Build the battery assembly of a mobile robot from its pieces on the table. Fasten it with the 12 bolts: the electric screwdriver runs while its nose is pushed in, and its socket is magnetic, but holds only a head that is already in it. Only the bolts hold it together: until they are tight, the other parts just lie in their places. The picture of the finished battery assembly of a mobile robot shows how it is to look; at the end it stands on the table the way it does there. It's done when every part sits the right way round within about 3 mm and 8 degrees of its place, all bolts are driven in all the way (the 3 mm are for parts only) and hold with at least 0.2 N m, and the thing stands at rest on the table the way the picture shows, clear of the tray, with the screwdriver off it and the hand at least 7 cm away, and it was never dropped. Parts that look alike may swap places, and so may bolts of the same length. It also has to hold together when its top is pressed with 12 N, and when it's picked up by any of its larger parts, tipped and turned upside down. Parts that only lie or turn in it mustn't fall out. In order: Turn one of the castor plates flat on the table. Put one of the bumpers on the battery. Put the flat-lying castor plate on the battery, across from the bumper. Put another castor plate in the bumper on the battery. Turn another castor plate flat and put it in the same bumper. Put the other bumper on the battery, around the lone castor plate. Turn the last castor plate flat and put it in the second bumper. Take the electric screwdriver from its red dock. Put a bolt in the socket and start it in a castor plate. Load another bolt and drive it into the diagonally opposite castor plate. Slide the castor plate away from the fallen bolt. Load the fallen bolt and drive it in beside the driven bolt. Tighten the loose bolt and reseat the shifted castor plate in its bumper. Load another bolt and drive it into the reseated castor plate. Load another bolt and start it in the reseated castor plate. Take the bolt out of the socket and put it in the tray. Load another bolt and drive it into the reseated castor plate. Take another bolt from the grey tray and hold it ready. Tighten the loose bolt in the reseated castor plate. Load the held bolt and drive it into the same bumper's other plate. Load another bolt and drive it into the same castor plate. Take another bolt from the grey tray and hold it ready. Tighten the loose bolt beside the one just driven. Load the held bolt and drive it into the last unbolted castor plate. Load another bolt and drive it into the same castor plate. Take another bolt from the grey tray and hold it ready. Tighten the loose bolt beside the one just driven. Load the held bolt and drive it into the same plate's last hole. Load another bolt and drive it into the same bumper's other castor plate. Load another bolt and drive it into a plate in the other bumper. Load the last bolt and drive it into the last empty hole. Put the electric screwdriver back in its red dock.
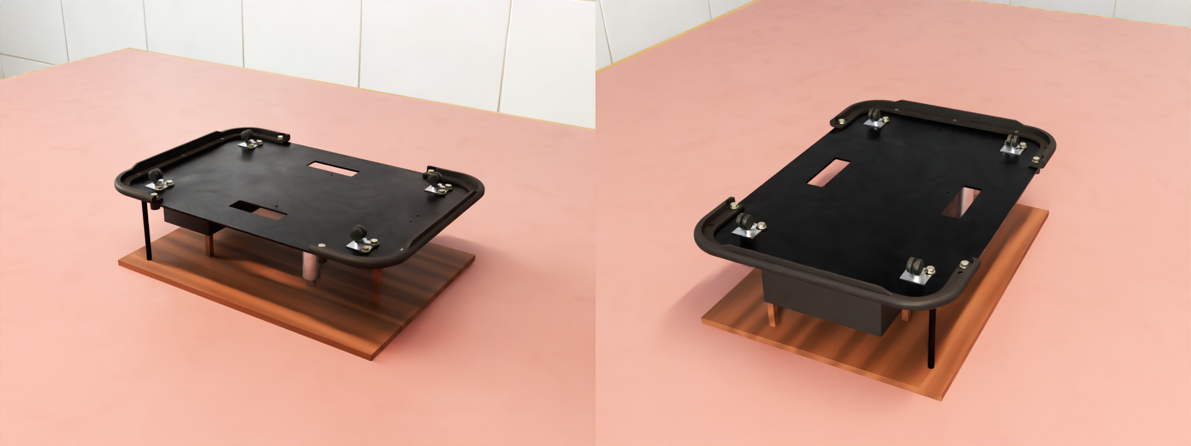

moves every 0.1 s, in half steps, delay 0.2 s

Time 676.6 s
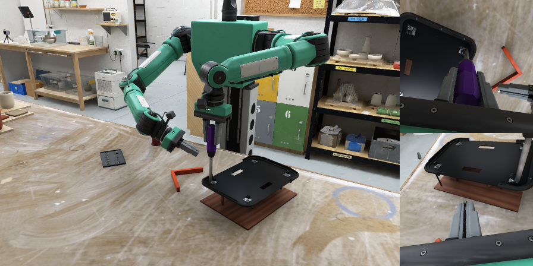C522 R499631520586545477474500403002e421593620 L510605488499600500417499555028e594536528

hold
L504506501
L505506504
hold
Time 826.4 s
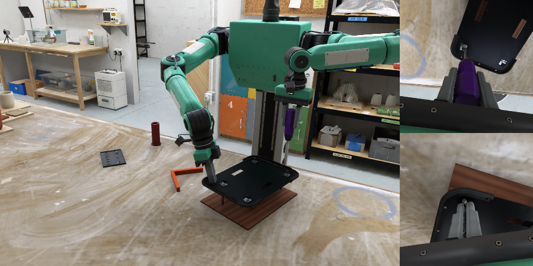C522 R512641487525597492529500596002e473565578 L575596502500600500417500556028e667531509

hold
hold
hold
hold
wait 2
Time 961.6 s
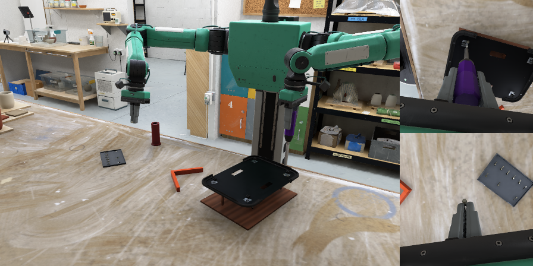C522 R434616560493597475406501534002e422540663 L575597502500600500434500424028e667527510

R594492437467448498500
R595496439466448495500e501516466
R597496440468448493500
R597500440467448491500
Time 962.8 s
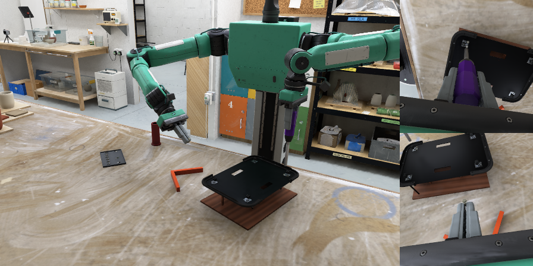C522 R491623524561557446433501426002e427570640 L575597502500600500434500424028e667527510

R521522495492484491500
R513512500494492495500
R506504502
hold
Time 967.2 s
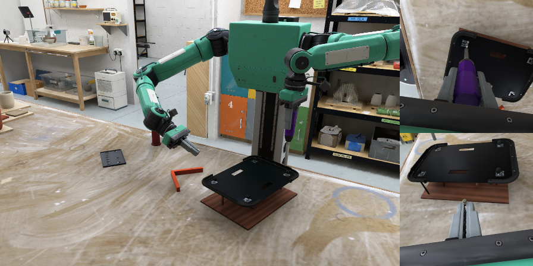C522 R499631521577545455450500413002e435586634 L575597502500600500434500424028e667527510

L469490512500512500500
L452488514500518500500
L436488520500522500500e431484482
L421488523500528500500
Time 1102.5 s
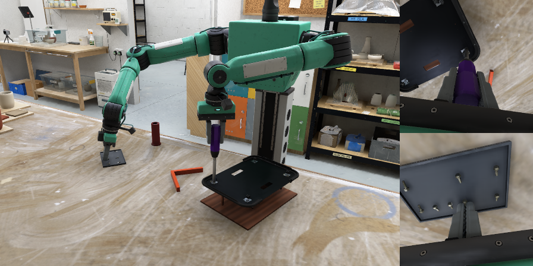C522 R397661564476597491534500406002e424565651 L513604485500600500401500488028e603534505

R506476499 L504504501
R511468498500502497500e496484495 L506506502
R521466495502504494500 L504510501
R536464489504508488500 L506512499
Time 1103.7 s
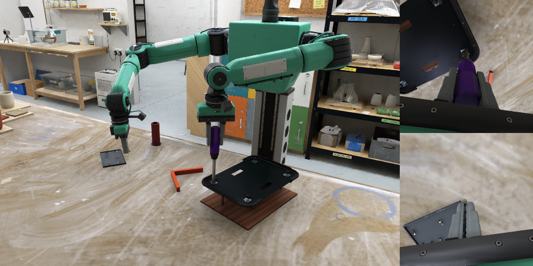C522 R427646552513599500510499400002e425562642 L513606485499600499401499488028e603535505

R600478462499524462500 L504508505
R603476462496524462500
R605476463494524461500
R604478460493524460500 L502506504
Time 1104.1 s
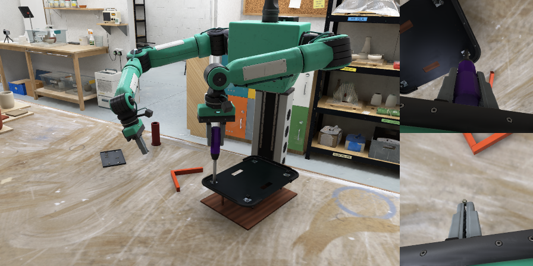C522 R449642543540592496491499400002e428566636 L513606485500600499401500488028e603535505

R604478457491524461500
R599480457489526462500e512536494
R602480456487526463500 L504506501
R598480458486524465500
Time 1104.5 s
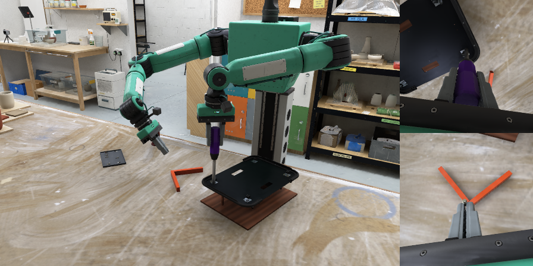C522 R471638534563576482473499404002e430573635 L512606485500600499401500488028e603535505

R589482461487522468500
R574486468487518473500
R557486473488516479500 L501506506498504499490
R543486479492512484500 L499506504498502499490
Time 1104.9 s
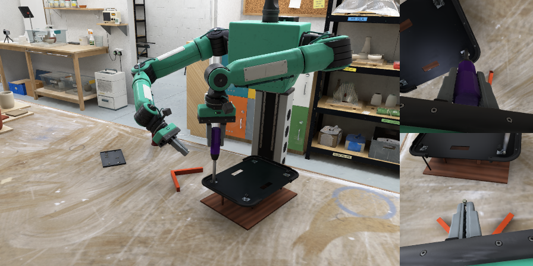C522 R491634525575556464457500410002e433582635 L513606485499600501401499487029e603536505

R526490489494508491500 L500508503498500499471
R516494495496504495500
L503506502
R503500500
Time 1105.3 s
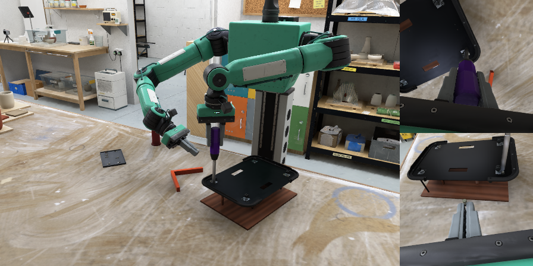C522 R499632521577546455450500414002e435588635 L513606485500600501401500487028e602536505

hold
hold
hold
hold
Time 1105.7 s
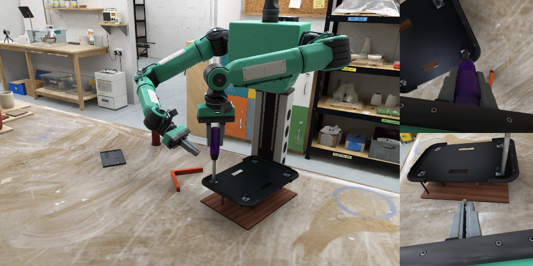C522 R499632521577545455450500414002e436588635 L513606486500600500401500488028e603536505

L503508500
hold
hold
hold
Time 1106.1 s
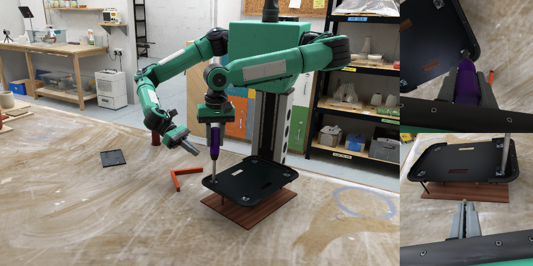C522 R499632521577545455450500414002e436588635 L513606485500600501401500487028e603536505

L503508500
hold
hold
hold
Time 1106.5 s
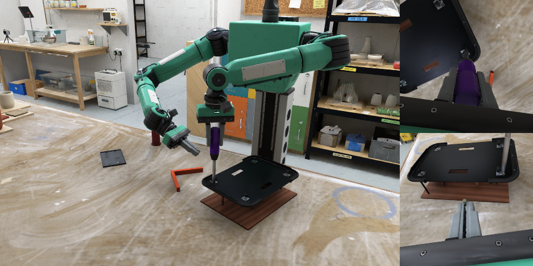C522 R499632521577545455450500414002e436588635 L513606486501600500401501488028e602536506

hold
hold
hold
hold
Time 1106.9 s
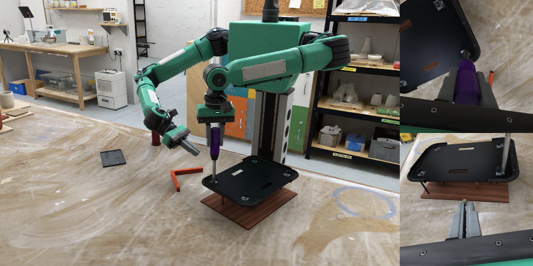C522 R499632521577545455450500414002e436588635 L513606485500600500401500488028e602536506

hold
hold
hold
hold
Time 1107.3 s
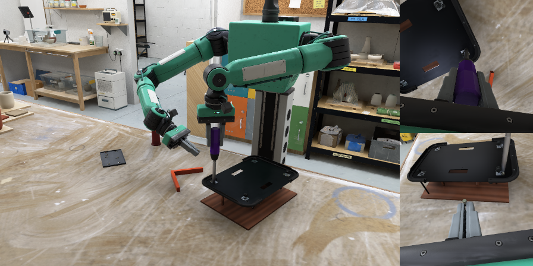C522 R499632521577545455450500414002e436588635 L513606485500600500401500487028e602536505

hold
hold
hold
hold
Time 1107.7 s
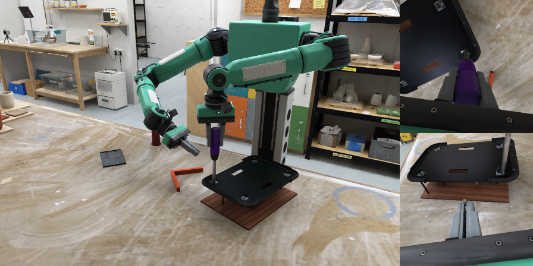C522 R499632521577545455450500414002e436588635 L513606485500600500401500487028e602536505

hold
hold
hold
hold
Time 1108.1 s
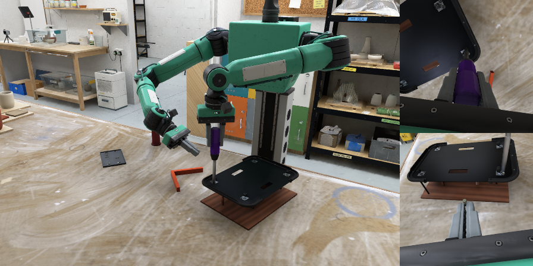C522 R499632521577545455450500414002e436588635 L513606485500600501401500487029e602536505

hold
hold
hold
hold
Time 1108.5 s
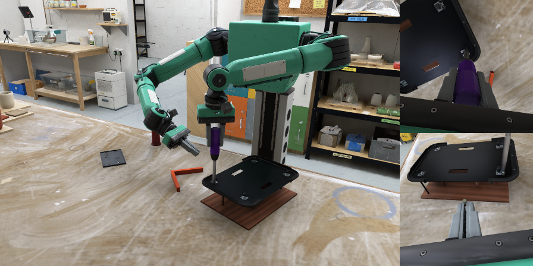C522 R499632521577545455450500414002e436588635 L513607485500600501401500487028e602536505

hold
hold
hold
hold
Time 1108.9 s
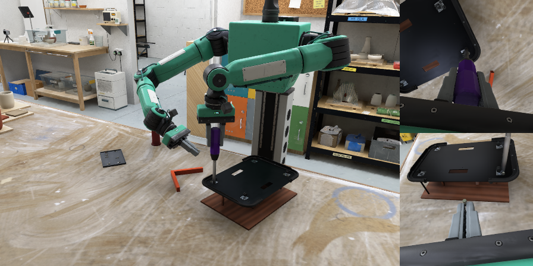C522 R499632521577545455450500414002e436588635 L513606485500600501401500487028e602536505

L502504501
L502500501
L504498501
L503496502
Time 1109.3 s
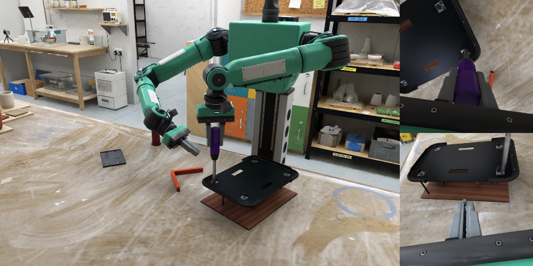C522 R499632521577545455450500414002e436588635 L513606485501600500401501487028e602536506

L503492502
L502490504
L502488501
L502484501
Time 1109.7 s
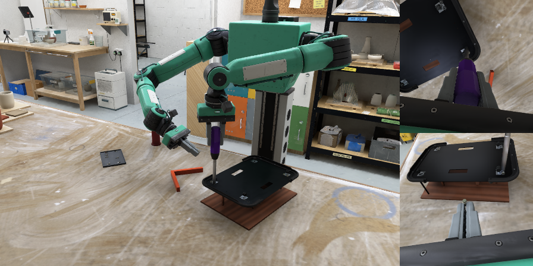C522 R499632521577545455450500414002e436588635 L513606485500600501401500488028e603535505

L503496502500500500500
L505504504500500500500
hold
hold
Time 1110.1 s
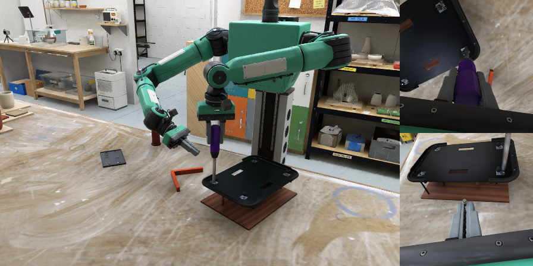C522 R499631521577545455450500414002e435588635 L513605486500600501401500488028e603535505

L502498501
hold
hold
hold
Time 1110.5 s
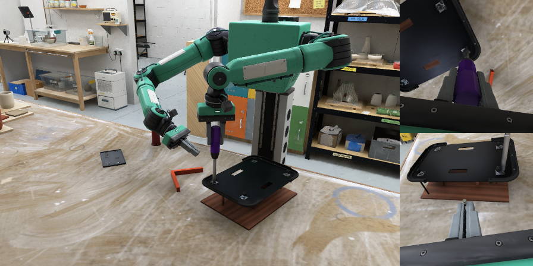C522 R499632521577545455450500414002e435588635 L513605486500600501401500487028e603535505

hold
hold
hold
L502498501497500500500
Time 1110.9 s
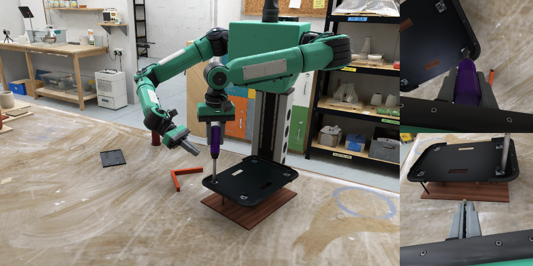C522 R499632521577545455450500414002e435588635 L513605486500600501401500487028e603535505

L503500500
L503502500
L503502500499490502500
L504502501497488500500
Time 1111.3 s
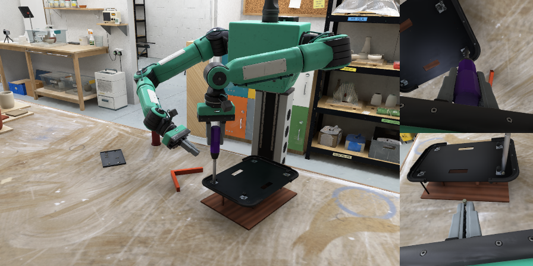C522 R499632521577545455450500414002e435588635 L513605486500600500401500488028e603535505

L503502502498508499500
L503500502500526500500
L503500502500514500500
L503500502500490500500
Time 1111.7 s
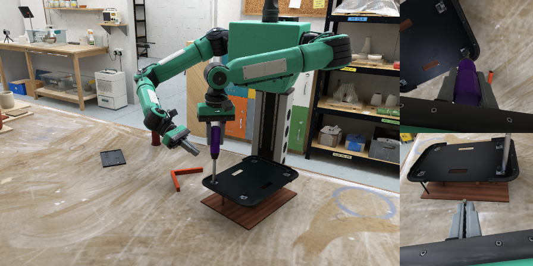C522 R499632521577545455450500414002e436588635 L513605486500600500401500489028e603535505

L502500501500478500500
L503500500500484500500
L504500501500510500500
L504498501497528500500
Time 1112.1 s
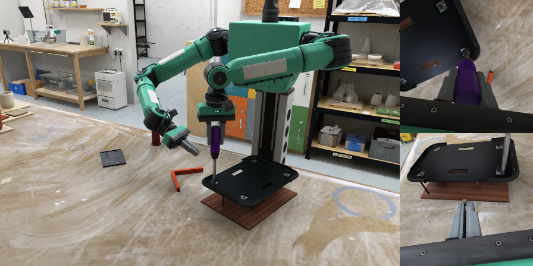C522 R499632521577545455450500414002e436588635 L513605486500600501401500483028e603535505

L503500502498512499500
L502500501498488499500
L504498501500478497500
L506500499500484497500
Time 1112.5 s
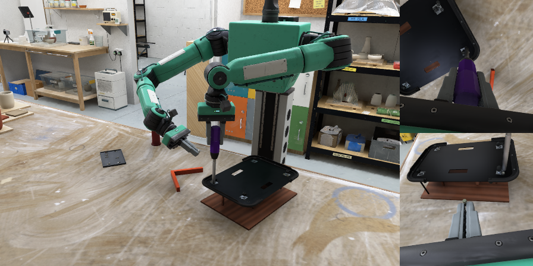C522 R499632521577545455450500414002e435588635 L513605486499600500400499491028e603536505

L506498499498510499500
L507498500498526499500
L504498501498512499500
L503498502498492499500
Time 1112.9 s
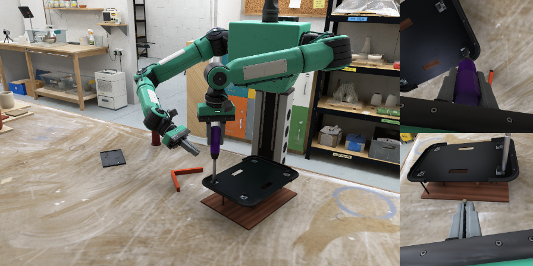C522 R499632521577545455450500414002e435588635 L513605486500600501401500490028e603536505

L503498502498490499500
hold
hold
hold
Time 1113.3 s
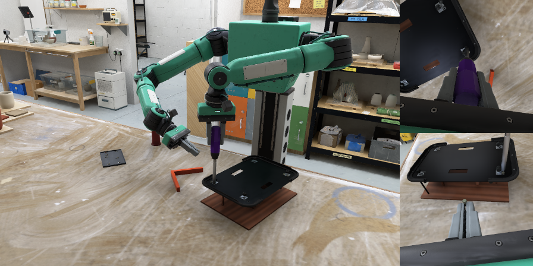C522 R499632521577545455450500414002e435588635 L513605486500600500401500488028e604536505

hold
hold
hold
hold
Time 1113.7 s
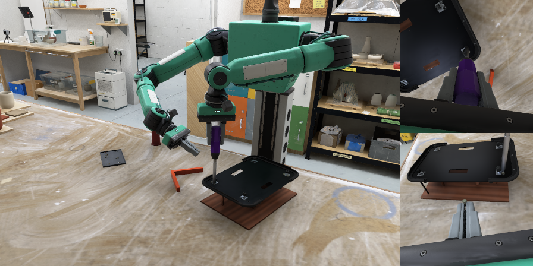C522 R499632521577545455450500414002e435588635 L513605486500600500401500488028e604536505

hold
L503496500
L502492501
L502488501
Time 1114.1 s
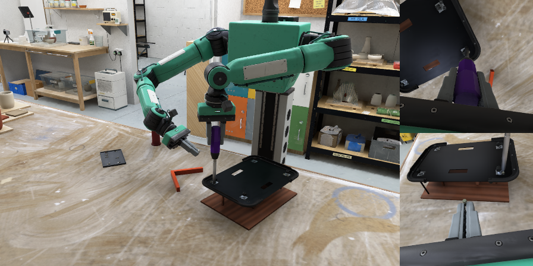C522 R499632521577545455450500414002e435588635 L513605486500600500401500488028e604536505

L503486500
L504486501
L504486501
L503486502
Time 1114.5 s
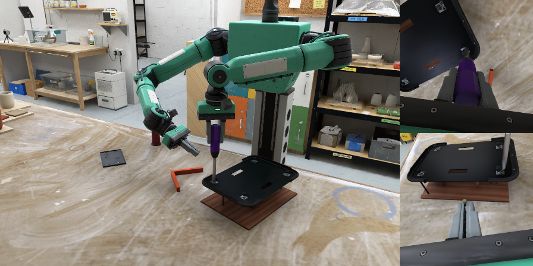C522 R499632521577545455450500414002e435588635 L513604486500600501401500488028e603535505

L500488507
L497488508
L497488508
L497488508
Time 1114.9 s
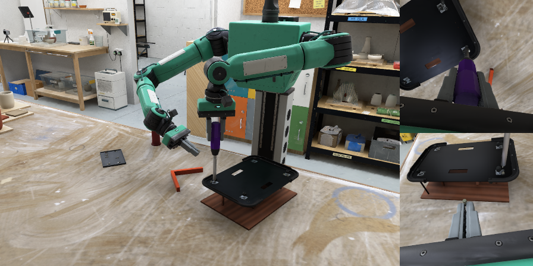C522 R499632521577545455450500414002e435588635 L513602486500600500401500488028e603534505

L497488510
L497486510
L497488508
L497488508
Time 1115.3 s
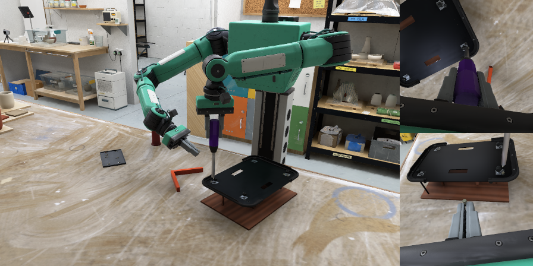C522 R499632521577545455450500414002e435588635 L512600488500600500401500488028e603533506

L497490508
hold
hold
hold
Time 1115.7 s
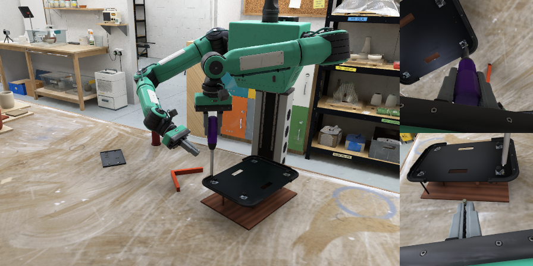C522 R499632521577545455450500414002e435588635 L510598489500600500401500488028e602532506

hold
hold
hold
hold
hold
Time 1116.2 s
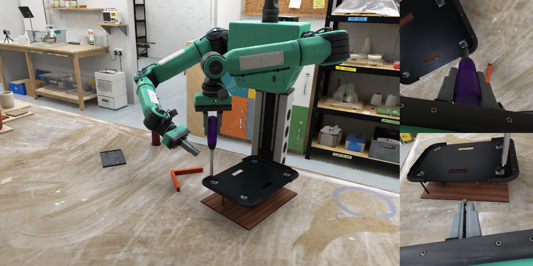C522 R499632521577545455450500414002e435588635 L510598489500600500401500488028e602532506

hold
hold
hold
hold
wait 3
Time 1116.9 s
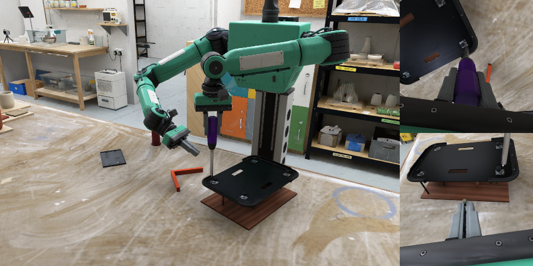C522 R499632521577545455450500414002e435588635 L510598489500600500401500488028e602532506

hold
hold
hold
hold
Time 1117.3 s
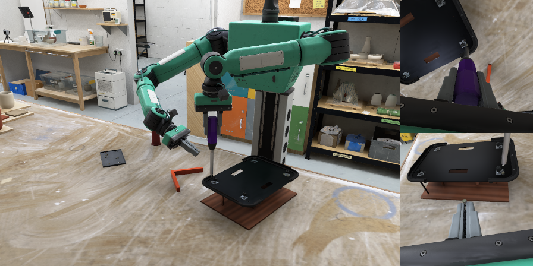C522 R499632521577545455450500414002e435588635 L510598489500600500401500488028e602532506

hold
hold
hold
hold
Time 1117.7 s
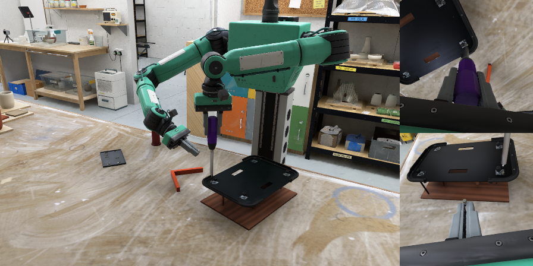C522 R499632521577545455450500414002e435588635 L510598489500600500401500488028e602532506

hold
hold
hold
hold
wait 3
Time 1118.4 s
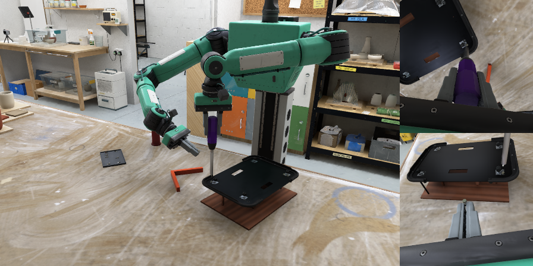C522 R499632521577545455450500414002e435588635 L510598489500600500401500488028e602532506

hold
hold
hold
hold
hold
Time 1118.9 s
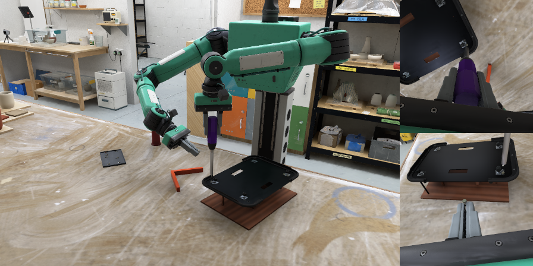C522 R499632521577545455450500414002e435588635 L510598489500600500401500488028e602532506

hold
hold
hold
hold
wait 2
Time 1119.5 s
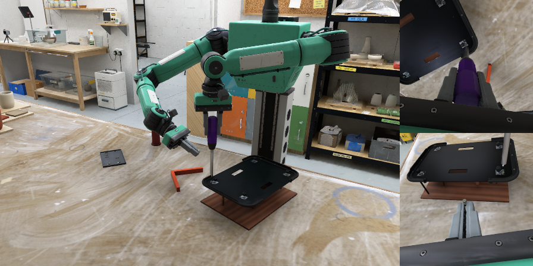C522 R499632521577545455450500414002e435588635 L510598489500600500401500488028e602532506

hold
hold
hold
hold
hold
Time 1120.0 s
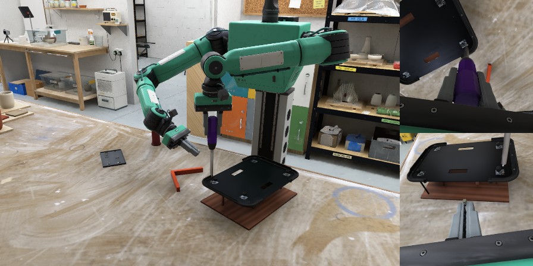C522 R499632521577545455450500414002e435588635 L510598489500600500401500488028e602532506

hold
hold
hold
hold
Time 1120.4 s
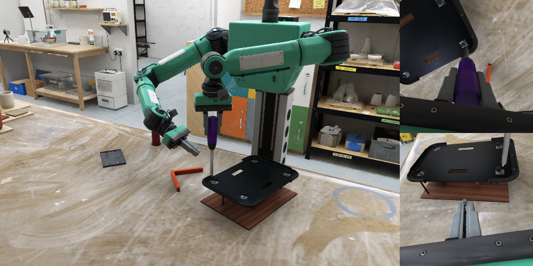C522 R499632521577545455450500414002e435588635 L510598489500600500401500488028e602532506

hold
hold
hold
hold
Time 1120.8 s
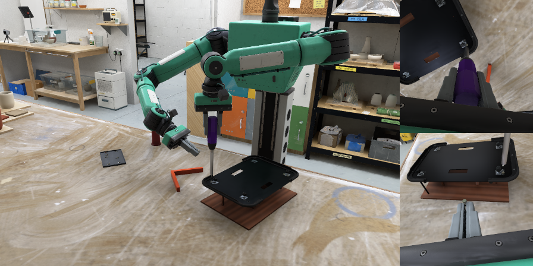C522 R499632521577545455450500414002e435588635 L510598489500600500401500488028e602532506

hold
hold
hold
hold
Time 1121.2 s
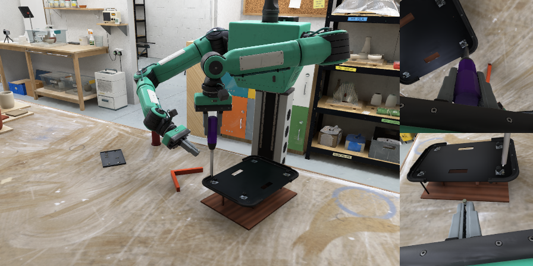C522 R499632521577545455450500414002e435588635 L510598489500600500401500488028e602532506

hold
hold
hold
hold
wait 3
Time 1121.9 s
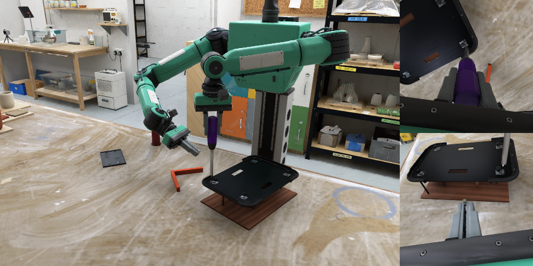C522 R499632521577545455450500414002e435588635 L510598489500600500401500488028e602532506

hold
hold
hold
hold
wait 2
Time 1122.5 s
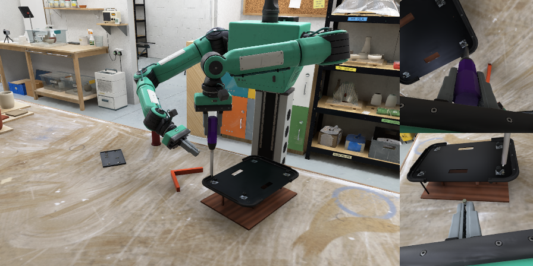C522 R499632521577545455450500414002e435588635 L510598489500600500401500488028e602532506

hold
hold
hold
hold
hold
